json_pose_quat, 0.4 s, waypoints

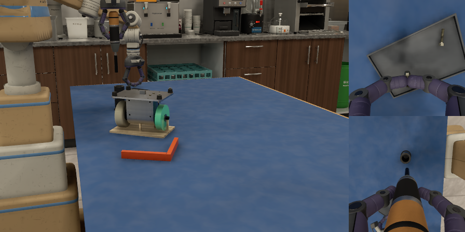R 349 -17 1043, 1 1 -100, -99 12 -1, 29, tips 0 -23 146, 0 23 146. L 468 261 787, 1 1 -100, -93 -37 -1, 0, tips 0 8 130, 0 -6 131. Base. Camera 157 -1473 1139, 27 92 -27, 96 -28 0
{"right": {"position": [0.349, -0.017, 1.043], "rotation": [0.008, -0.662, 0.749, 0.001], "gripper": 0.029, "thumb": [0.000, -0.023, 0.146], "index": [0.000, 0.023, 0.146]}, "left": {"position": [0.468, 0.261, 0.787], "rotation": [0.004, -0.827, 0.563, -0.001], "gripper": 0.000, "thumb": [0.000, 0.008, 0.130], "index": [0.000, -0.006, 0.131]}, "base": [0.000, 0.000, 0.000]}

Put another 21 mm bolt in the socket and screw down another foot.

{"right": {"position": [0.349, -0.018, 1.044], "rotation": [0.009, -0.662, 0.749, 0.002], "gripper": 0.014, "thumb": [0.000, 0.001, 0.136], "index": [0.000, -0.011, 0.129]}, "left": {"position": [0.444, 0.254, 0.828], "rotation": [0.003, -0.755, 0.656, -0.002], "thumb": [0.000, 0.003, 0.127], "index": [0.000, 0.004, 0.125]}}
